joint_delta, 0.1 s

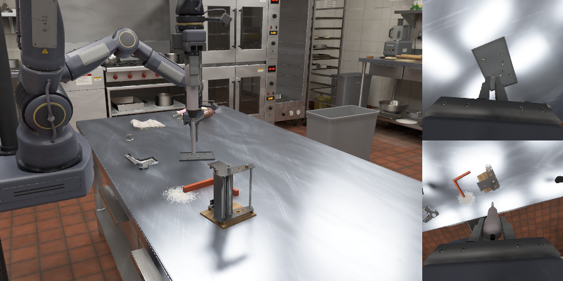R joints -7 5 -7 94 -20 81 13, 401 -301 400, 0 -1 -100, -18 -98 1, 35. L joints 3 68 0 56 -24 57 -36, 632 215 75, 0 0 -100, -73 -68 0, 10. Torso joints 565. Base. Camera 33 -1149 529, 43 86 -30, 89 -45 0

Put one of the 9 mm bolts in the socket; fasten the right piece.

R500500500499500501500465 L513463506554488484456510 B500500500
